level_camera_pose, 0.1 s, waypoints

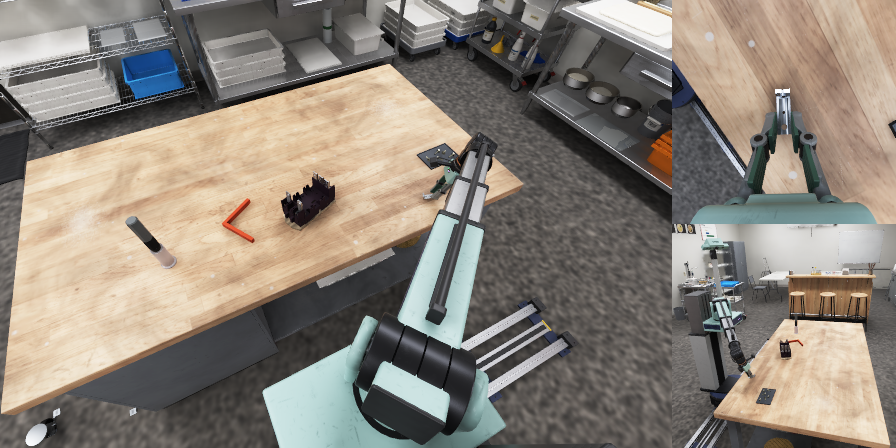R 359 862 746, -36 93 1, 5 1 100, 17. Base. Camera 899, 0 82 58, 100 0 0
R590716437464593501505501600017 B500500500

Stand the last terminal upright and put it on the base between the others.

R589714437484599500505500600000 B500501500
